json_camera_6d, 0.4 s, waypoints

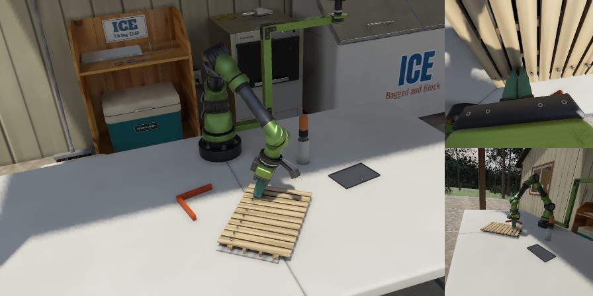R 115 140 1401, -21 79 57, -36 48 -80, 6. Camera 1622, -8 -87 -49
{"arm": {"position": [0.115, 0.140, 1.401], "rotation": [0.908, 0.375, -0.188, -0.364, 0.482, -0.797], "gripper": 0.006}}

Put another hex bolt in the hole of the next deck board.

{"arm": {"position": [0.116, 0.142, 1.402], "rotation": [0.908, 0.374, -0.189, -0.364, 0.481, -0.797], "gripper": 0.004}}
